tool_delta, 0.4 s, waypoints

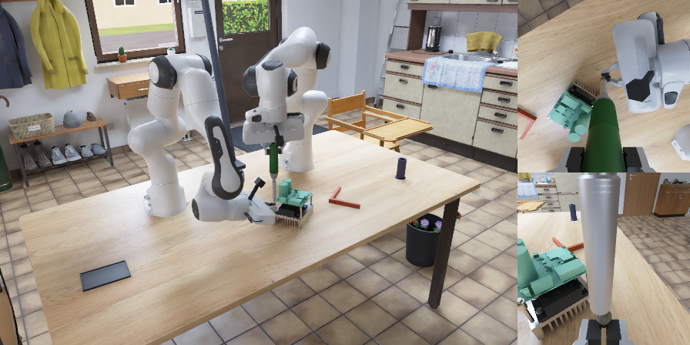R 25 706 1263, 89 21 40, 41 0 -91, 4. L 33 496 1267, 0 100 0, -99 0 -16, 30. Camera 845, -1 41 91, 100 3 0

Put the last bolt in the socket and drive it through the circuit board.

R513497496500499499501 L500500499501500500470
